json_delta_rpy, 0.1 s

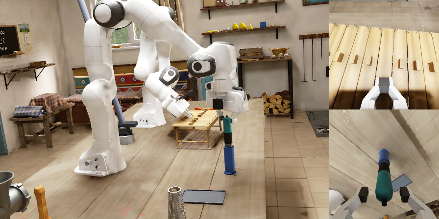R 580 -398 217, -1 -1 -100, 71 -70 0, 56. L 353 18 131, 72 -1 -69, -1 -100 1, 0. Camera 720 -1784 579, -26 94 -22, 97 24 -9

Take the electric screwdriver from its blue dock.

{"right": {"position": {"x": -0.2, "y": 0.8, "z": -5.4}}, "left": {"grip": 0.01}}
